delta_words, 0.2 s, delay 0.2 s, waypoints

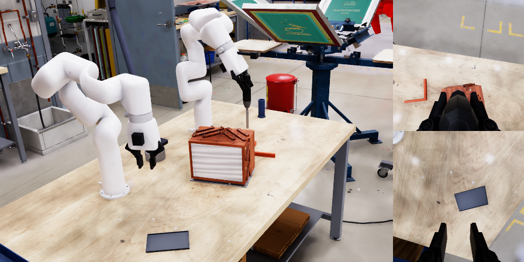R -209 617 1229, 0 100 0, 97 0 -23, 34. L 165 483 1597, 45 86 -23, -46 0 -89, 34. Camera 907, -3 39 92, 100 7 0

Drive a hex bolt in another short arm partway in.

R right 1 up 1 L down 10 tipaway 0 close 34
